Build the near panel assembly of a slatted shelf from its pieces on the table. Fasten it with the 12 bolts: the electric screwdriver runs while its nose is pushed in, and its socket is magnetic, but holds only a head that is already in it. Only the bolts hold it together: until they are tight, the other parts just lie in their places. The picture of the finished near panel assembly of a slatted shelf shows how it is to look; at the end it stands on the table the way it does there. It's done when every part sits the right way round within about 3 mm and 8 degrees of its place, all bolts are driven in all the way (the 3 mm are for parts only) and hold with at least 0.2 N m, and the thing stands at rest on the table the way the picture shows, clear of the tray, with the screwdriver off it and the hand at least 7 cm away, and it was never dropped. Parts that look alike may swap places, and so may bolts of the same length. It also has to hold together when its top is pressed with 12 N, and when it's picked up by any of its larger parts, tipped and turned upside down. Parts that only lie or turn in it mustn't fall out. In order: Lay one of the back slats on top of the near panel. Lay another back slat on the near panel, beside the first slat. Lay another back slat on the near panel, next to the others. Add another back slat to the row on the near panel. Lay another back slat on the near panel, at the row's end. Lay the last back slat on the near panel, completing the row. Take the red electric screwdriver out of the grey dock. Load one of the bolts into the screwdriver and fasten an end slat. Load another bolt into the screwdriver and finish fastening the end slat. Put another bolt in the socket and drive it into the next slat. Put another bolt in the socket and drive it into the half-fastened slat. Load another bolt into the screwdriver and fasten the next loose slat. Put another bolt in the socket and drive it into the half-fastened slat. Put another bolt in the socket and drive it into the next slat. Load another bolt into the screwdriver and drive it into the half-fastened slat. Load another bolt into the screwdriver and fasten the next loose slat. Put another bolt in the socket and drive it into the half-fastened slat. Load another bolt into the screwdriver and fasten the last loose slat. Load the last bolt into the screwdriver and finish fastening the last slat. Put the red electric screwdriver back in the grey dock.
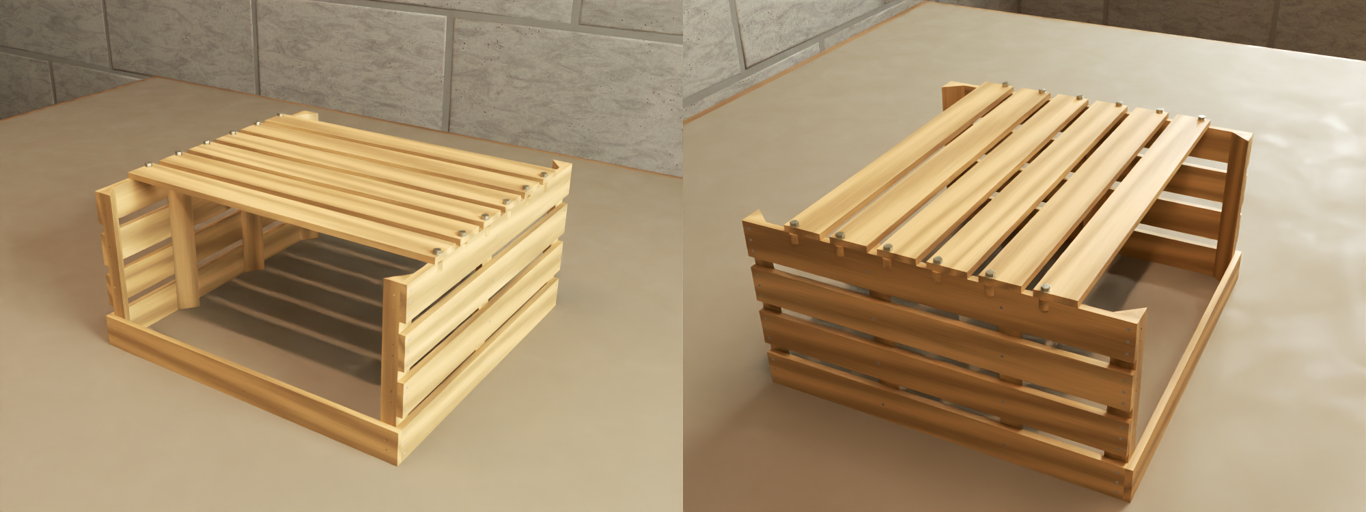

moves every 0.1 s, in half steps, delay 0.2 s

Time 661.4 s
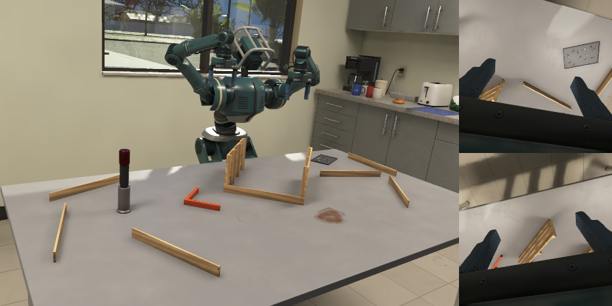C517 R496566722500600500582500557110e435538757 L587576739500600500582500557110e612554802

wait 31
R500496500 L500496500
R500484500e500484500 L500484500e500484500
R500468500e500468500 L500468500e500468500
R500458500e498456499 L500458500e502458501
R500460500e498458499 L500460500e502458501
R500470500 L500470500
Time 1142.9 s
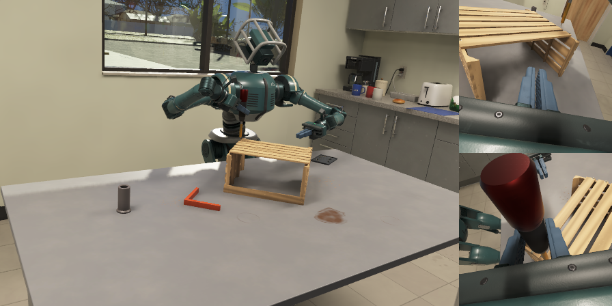C517 R524586673575548546553499415029e443593702 L585611697424524439437499578004e654602800

R500506500 L435472447504506493500
R500504500 L438478450503506495500
L440484454503504495500
R500506500 L440494454505504496500
L440500454505506494500
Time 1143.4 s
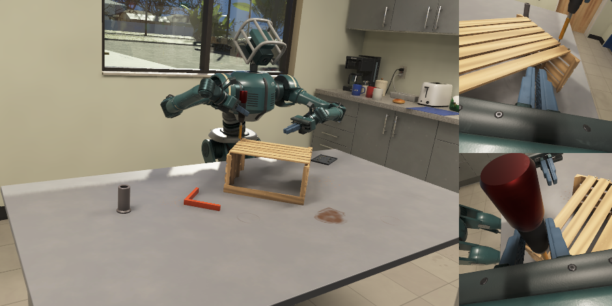C517 R524587673575548546553498415029e442592703 L568605684422531445442499581004e645594780

L442514459504506493500
L448524465504504493500
R502504501 L464528475503504495500
L478524482
L489516490
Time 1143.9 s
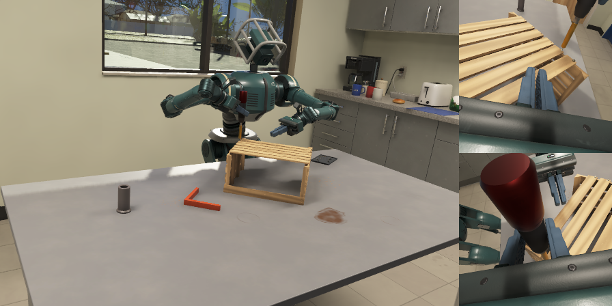C517 R524587673575548546553498415029e442592703 L554609674422537450446499584004e633592766

L497508496501500498500
L500504500
L500500500500500500500
L500500500
hold
hold
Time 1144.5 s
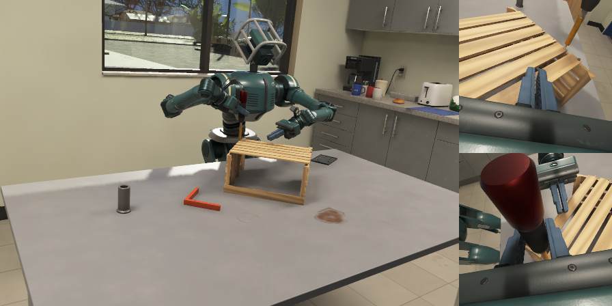C517 R524587673575548546553498415029e442592703 L552611673422538451447499585004e631593765

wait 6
R501502498
R501500498
hold
R499502497
R497502496
R496504498
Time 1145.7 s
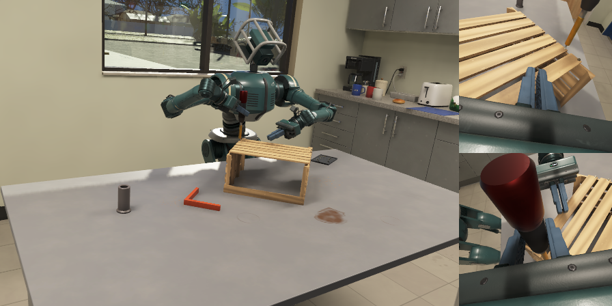C517 R524587673575548546553499415029e443592702 L552611673422538451447499585004e631593765

R499500502
R501498503
hold
R500500500
hold
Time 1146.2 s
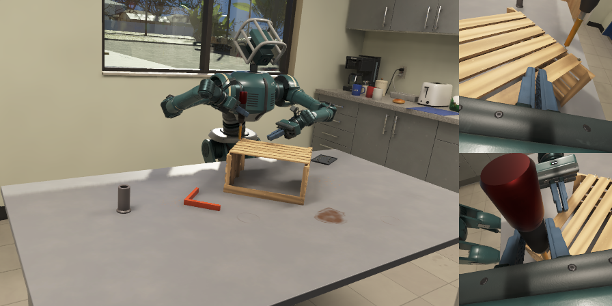C517 R524587673575548546553499415029e442592703 L552611672422538451447499585004e631593765

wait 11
L500504500
L500506500
L500508500
L498508499
L498508499
L500506500
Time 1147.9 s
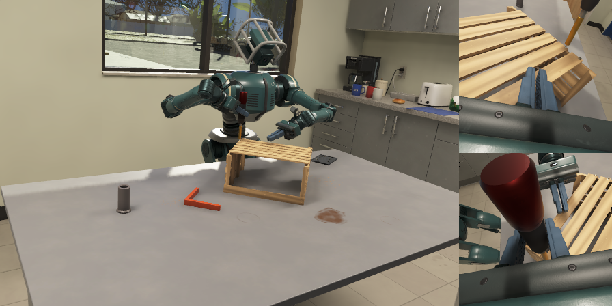C517 R524587673575548546553499415029e442593703 L552613672422538451447499585004e630594765

L502506501
L502504501
L500504500
L500504500
hold
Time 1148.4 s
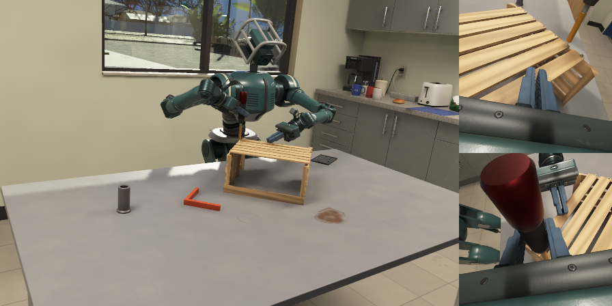C517 R524587673575548546553499415029e442593703 L552614672422538451447499585004e630595765

L500504500
R501498503
L501506498
R502498505
R501500507
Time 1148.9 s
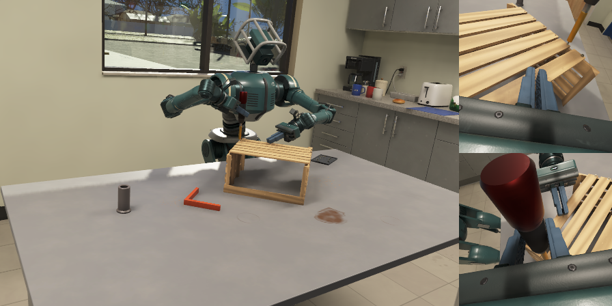C517 R524587673575548546553498415029e442592703 L552615672421537451447499584004e630596765

hold
R500500504
R502498505
hold
R502498505
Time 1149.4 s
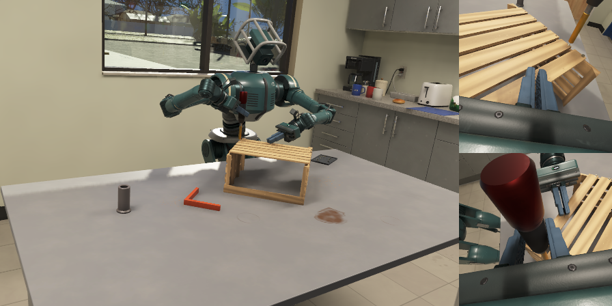C517 R524587674575549545553498415029e441592704 L552615672421537450447499584004e630596765

hold
hold
R501498503
hold
hold
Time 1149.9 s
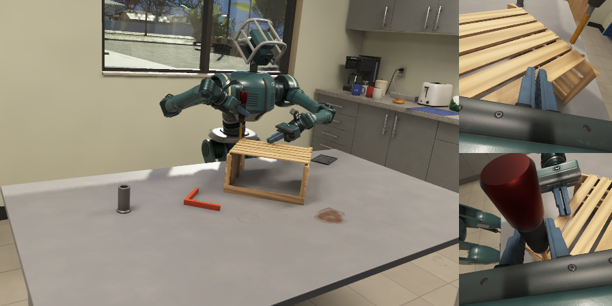C517 R524587675575549545553498415029e441592704 L552615672421537450446499584004e630596765

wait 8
R500498500
R501498498
R499500497
R499500497
hold
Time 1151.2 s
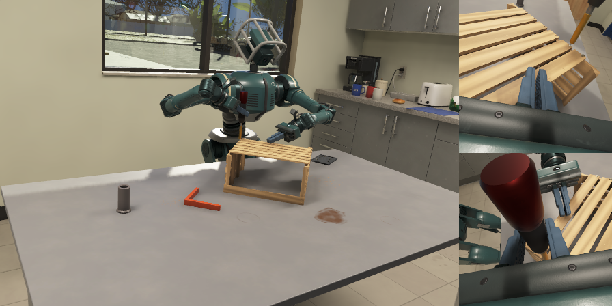C517 R524587675575549546553498415029e441592703 L552615672421537450446499584004e630596765

R499498497
hold
R500500496
R498500495
R498498495
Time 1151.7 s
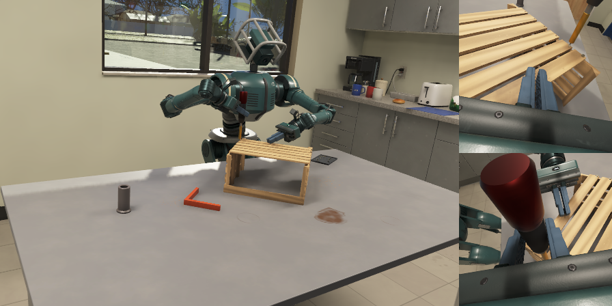C517 R524587674575548546553499415029e442592703 L552615672421537450446499584004e630596765

R497498496
hold
R499500497
hold
hold
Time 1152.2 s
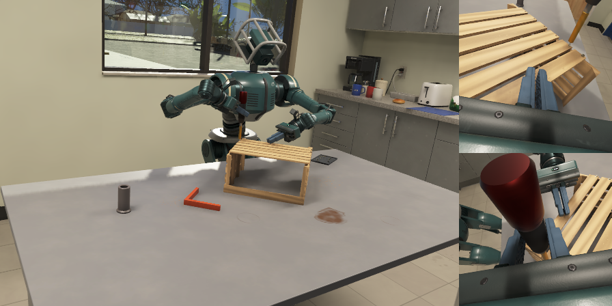C517 R524587674575547546553499415029e442593703 L552615672421537450446499584004e630596765

hold
hold
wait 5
R497500496
hold
hold
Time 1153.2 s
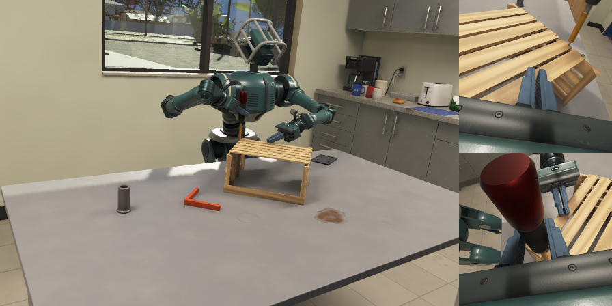C517 R524587673575547547553499415029e442593703 L552615672421537450446499584004e630596765

hold
hold
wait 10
R498500495
hold
hold
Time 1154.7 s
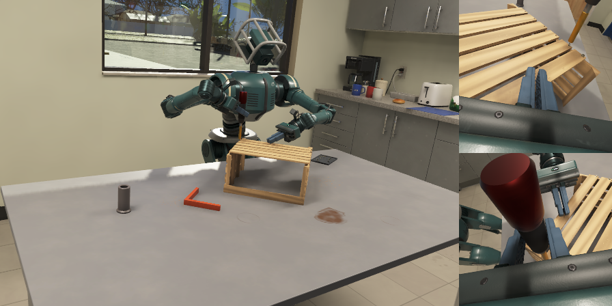C517 R524587673575547547553500415029e442593703 L552615672421537450447499584004e630596765

R499500497
hold
hold
hold
hold
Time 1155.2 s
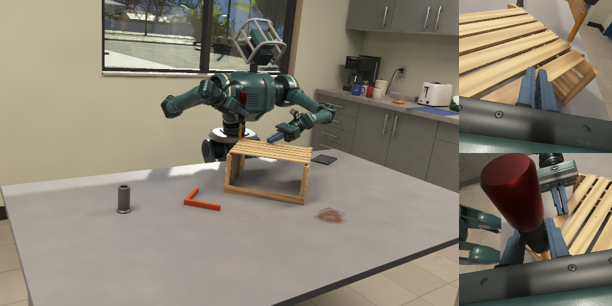C517 R524587673575548546553499415029e442593703 L552615672421537450447499584004e630596765

hold
hold
hold
hold
hold
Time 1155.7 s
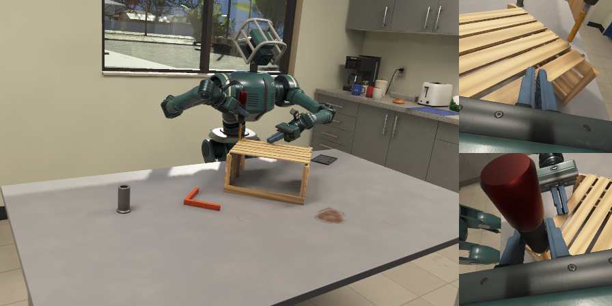C517 R524587673575548546553499415029e443593703 L552615672421537450447499584004e630596765

hold
R500500500
R501500503
R500500504
R501502503
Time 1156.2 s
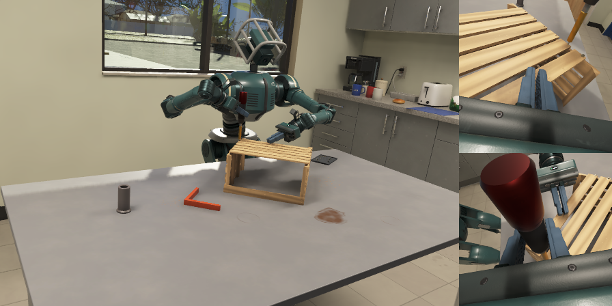C517 R524588673575548546553499415029e442593703 L552615672421537450447499584004e630596765

R501504503
R502504501
R500502500
R500504500
R500506500
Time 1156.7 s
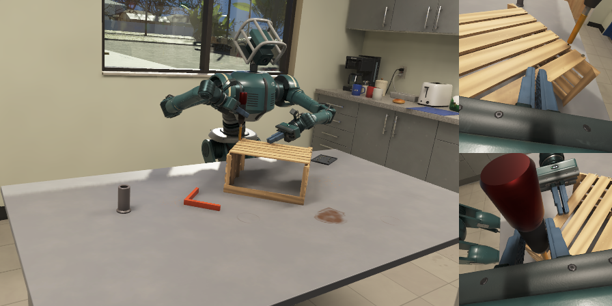C517 R524588674575548546553498415029e442592703 L552615672421537450447499584004e630596765

R500508500
R498508499
R497508501
hold
hold
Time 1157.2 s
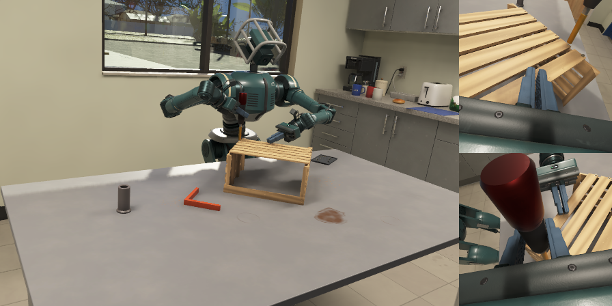C517 R524589674575548546553498415029e441592704 L552615672421537450446499584004e630596765

R500508500
hold
hold
R502508501
hold
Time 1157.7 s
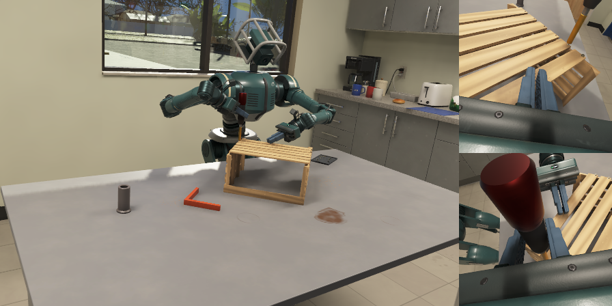C517 R524589674575548545553498415029e441592704 L552615672421537450447499584004e630596765

hold
hold
hold
R500508500
hold
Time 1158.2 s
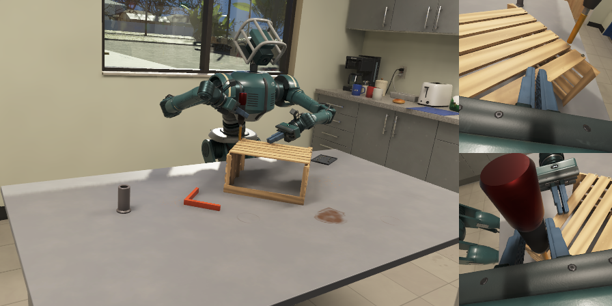C517 R524589674575548545553498415029e441593704 L552615672421537450447499584004e630596765

hold
R499510502
hold
R501500498500500500500 L500500500500500500500
R500498500502500501500
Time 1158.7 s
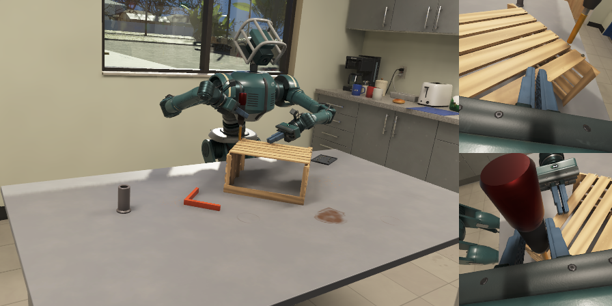C517 R524589674575548545553497415029e441592704 L552615672421537450447499584004e630596765

R500502500
hold
hold
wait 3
R501504503501498503500
hold
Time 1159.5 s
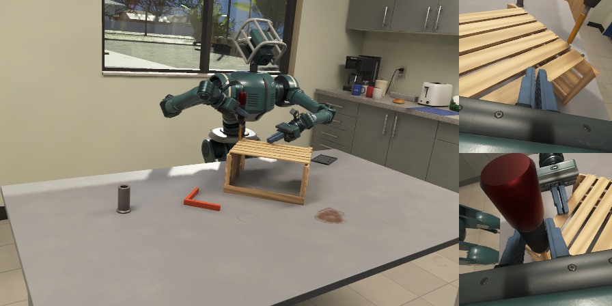C517 R524588673575547545553498415029e441592704 L552615672421537450447499584004e630596765

hold
R501502503
R502498501
hold
R502496501
R500494500 L500502500
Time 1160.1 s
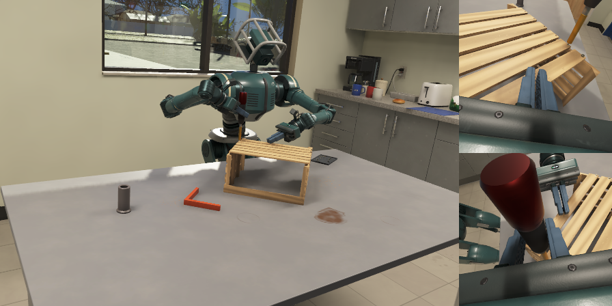C517 R524588674574549546553498415029e442593703 L552615672421537450447499584004e630596765

hold
hold
hold
hold
hold
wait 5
